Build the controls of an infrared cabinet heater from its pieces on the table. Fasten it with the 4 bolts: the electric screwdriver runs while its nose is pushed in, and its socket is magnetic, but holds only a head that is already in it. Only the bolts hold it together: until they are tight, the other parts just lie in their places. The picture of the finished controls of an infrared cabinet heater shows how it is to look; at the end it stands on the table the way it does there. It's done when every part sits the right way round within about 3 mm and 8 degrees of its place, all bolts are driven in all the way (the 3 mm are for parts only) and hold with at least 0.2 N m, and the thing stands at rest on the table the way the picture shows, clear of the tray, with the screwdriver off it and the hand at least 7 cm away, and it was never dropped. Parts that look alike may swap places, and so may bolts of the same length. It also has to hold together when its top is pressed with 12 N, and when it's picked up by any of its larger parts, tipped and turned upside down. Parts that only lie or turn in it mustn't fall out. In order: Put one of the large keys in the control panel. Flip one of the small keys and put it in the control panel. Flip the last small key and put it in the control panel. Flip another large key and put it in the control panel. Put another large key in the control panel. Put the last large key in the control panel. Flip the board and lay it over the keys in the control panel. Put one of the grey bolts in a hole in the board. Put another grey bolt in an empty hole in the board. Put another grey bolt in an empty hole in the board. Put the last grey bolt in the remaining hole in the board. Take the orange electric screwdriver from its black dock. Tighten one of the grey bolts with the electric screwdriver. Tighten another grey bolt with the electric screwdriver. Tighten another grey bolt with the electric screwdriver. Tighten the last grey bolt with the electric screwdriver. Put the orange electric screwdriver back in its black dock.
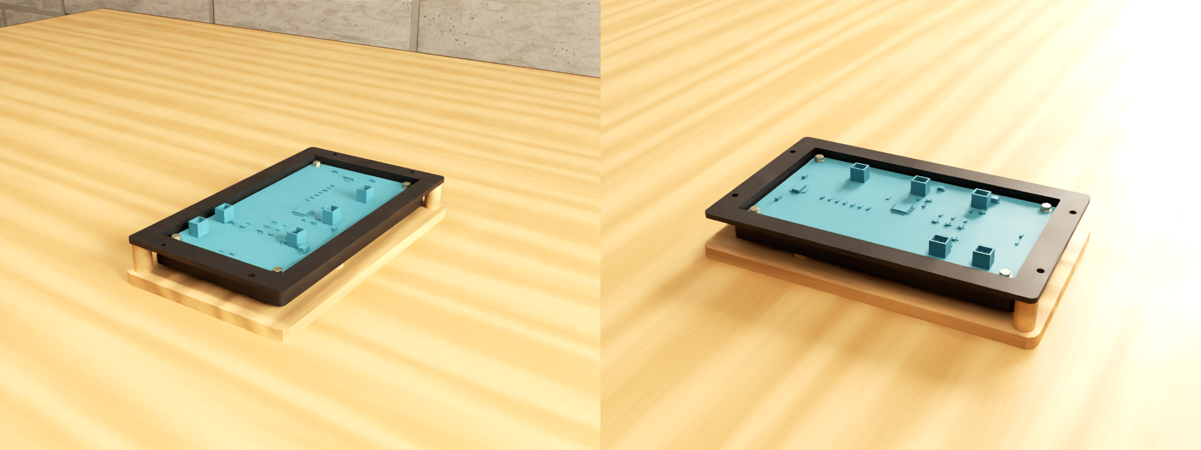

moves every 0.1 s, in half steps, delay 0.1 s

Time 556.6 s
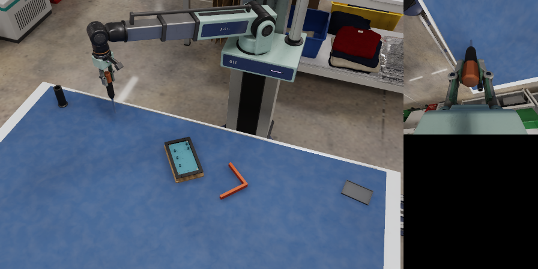C549 R415772563502600501438502422027e438719573

R621516438
R621516436
R621516434
R619518436
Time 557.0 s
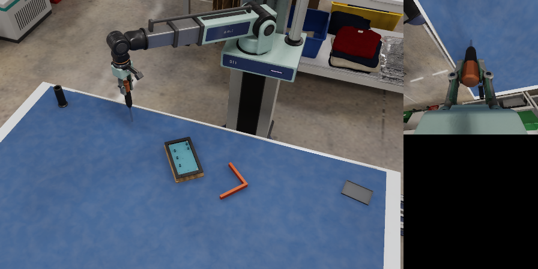C549 R435775552502600501438502422027e457722565

R617520435
R615522437
R615520439
R608520443
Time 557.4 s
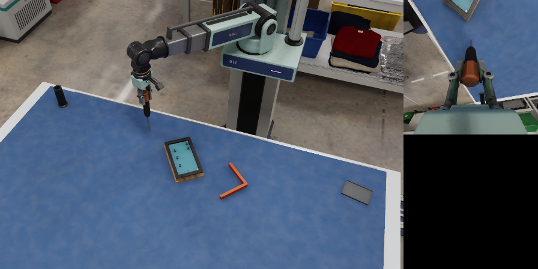C549 R453779542502600501438502422027e475726556

R598524450
R578528460
R551530475498500498500
R525526487
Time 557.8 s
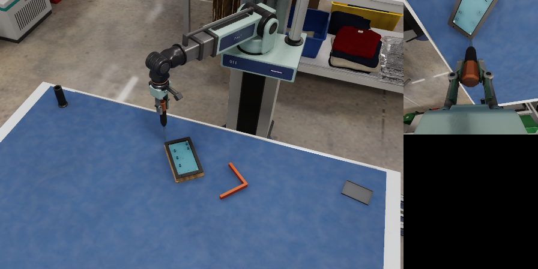C549 R472783532502600501438502422027e490729549

hold
R502506498
hold
hold
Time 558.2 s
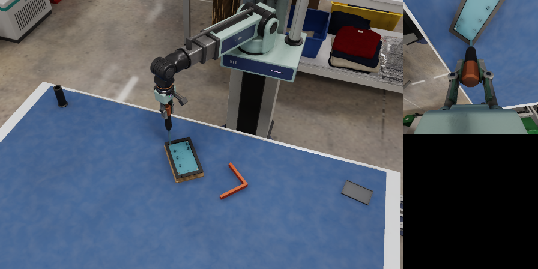C549 R475787530503600500438502422027e492732549

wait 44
R500502502
R498506502
R498508502
R500508502
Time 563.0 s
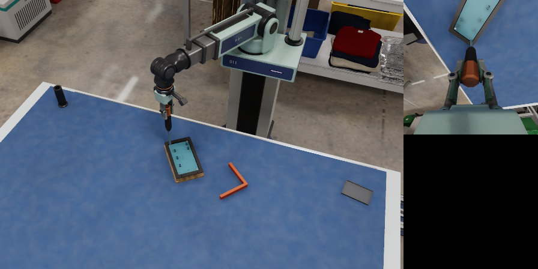C549 R475788531503600500438502422027e492733549

R500508500
R500510500
R500510500
R500510500
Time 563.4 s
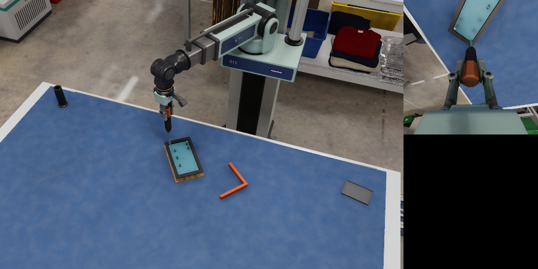C549 R475789531503600500438502422027e492734549

R500510500500500500500
R500506500
hold
R500504500
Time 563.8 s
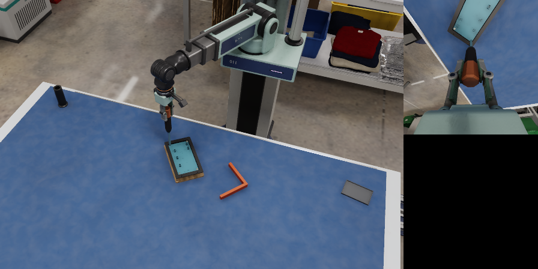C549 R475790531503600500438502422027e492735549

R500506500
R500508500
hold
hold
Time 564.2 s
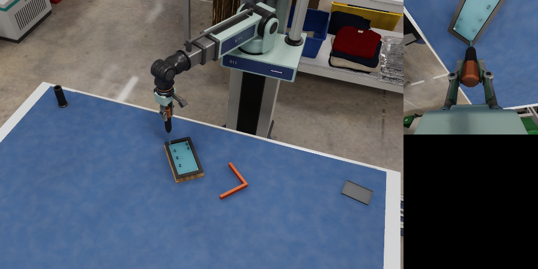C549 R475790531503600500438502422027e492735549

R500506500
hold
R500508500
hold
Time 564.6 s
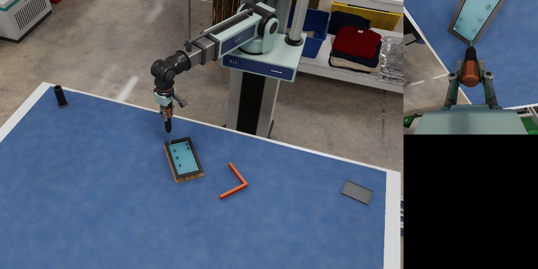C549 R475790531503600500438502421027e492735549

hold
hold
hold
R500508500
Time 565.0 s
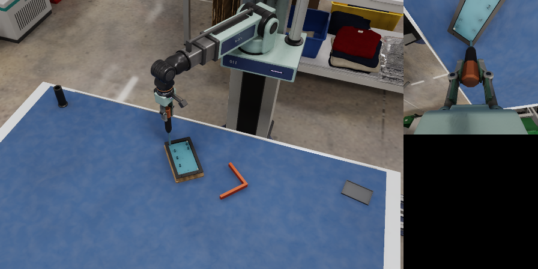C549 R475790531503600500438502421027e492735549

hold
hold
hold
hold
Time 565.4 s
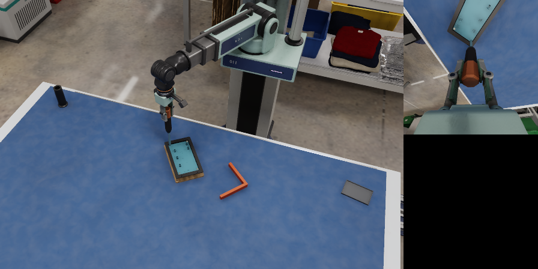C549 R475791531503600500438502421027e492735549

R500508500
hold
hold
hold
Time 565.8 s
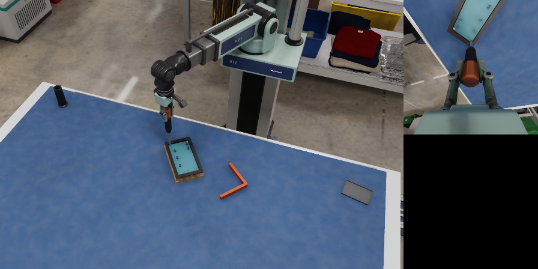C549 R475791531503600500438502421027e492735549

hold
R500508500
hold
hold
